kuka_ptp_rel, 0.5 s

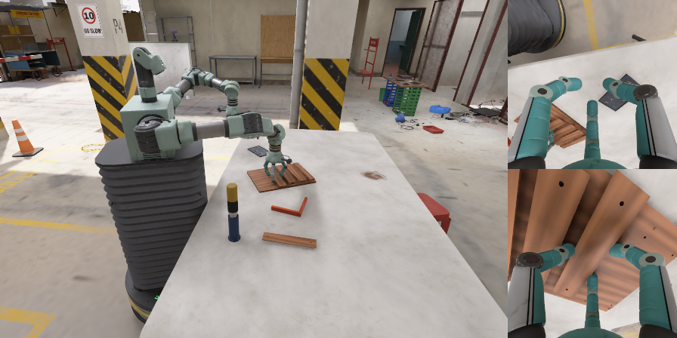R joints 95 3 -122 66 -92 75 30, 573 -6 24, 0 0 -100, -99 -11 -1, 55, tips 0 -36 147, 31 18 146, -30 18 146. L joints 125 62 -126 118 -107 94 111, 414 341 170, 0 0 -100, 0 100 0, 36, tips 0 26 147, 22 -13 146, -22 -13 147. Torso joints 295. Base. Camera 228 -1167 702, 18 87 -47, 98 -20 0

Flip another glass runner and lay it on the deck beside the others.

R: GRIP(30.6)
R: SET_thumb({thumb_x 0.0, thumb_y 4.0, thumb_z -0.4})
R: SET_index({index_x -3.4, index_y -2.7, index_z -0.5})
R: SET_middle({middle_x 3.0, middle_y -1.8, middle_z -0.4})
L: GRIP(35.7)
